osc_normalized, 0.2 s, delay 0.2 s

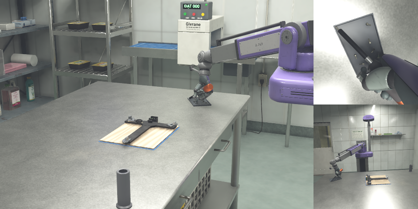R 576 -294 33, 29 76 -59, -48 -41 -77, 0, tips 36 65 102, 19 31 73, 6 29 74, -9 25 71, -20 27 71. Base. Camera -70 1789 652, 37 -89 -28, -92 -38 -1

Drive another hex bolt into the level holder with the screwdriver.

[-0.014, 0.009, 0.011, -0.009, 0.010, -0.001, 1.00, 0.000, 0.000, 0.000, 0.000, 0.000, 0.000, 0.000, 0.000, 0.000, 0.000, 0.000, 0.000, 0.000, 0.000, 0.000, 0.000, 0.000, 0.000]
